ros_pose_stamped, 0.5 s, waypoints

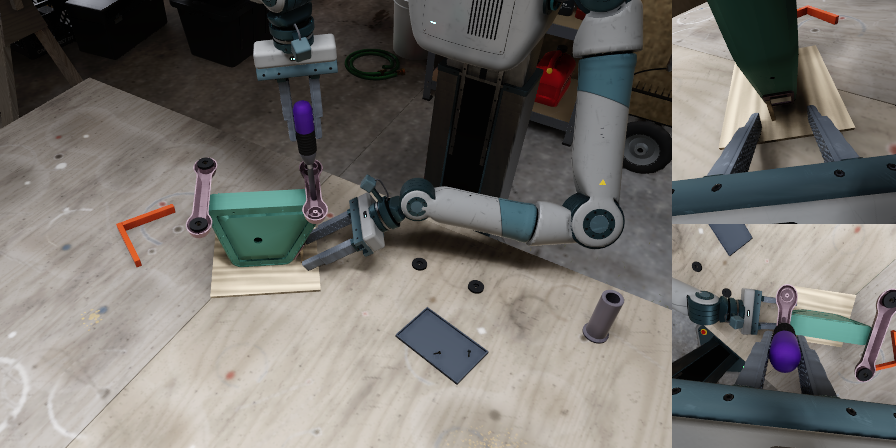R 546 -106 340, -2 8 -100, 60 -80 -8, 33. L 539 -113 22, 50 -69 -53, -81 -58 0, 66. Base. Camera 1266 411 976, -61 -38 -70, -53 84 0
right_pose: {position: {x: 0.5461, y: -0.1060, z: 0.3396}, orientation: {x: -0.948, y: -0.314, z: -0.005, w: 0.041}}
right_gripper: {position: 0.0334}
left_pose: {position: {x: 0.5394, y: -0.1130, z: 0.0221}, orientation: {x: 0.778, y: -0.398, z: 0.432, w: 0.221}}
left_gripper: {position: 0.0659}
base: {forward: 0.0000, left: 0.0000, turn_left: 0.000}

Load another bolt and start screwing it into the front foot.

right_pose: {position: {x: 0.5445, y: -0.1074, z: 0.3338}, orientation: {x: -0.949, y: -0.315, z: -0.012, w: 0.032}}
right_gripper: {position: 0.0232}
left_pose: {position: {x: 0.5374, y: -0.1088, z: -0.0083}, orientation: {x: 0.795, y: -0.404, z: 0.403, w: 0.205}}
base: {forward: 0.0001, left: 0.0000, turn_left: 0.000}
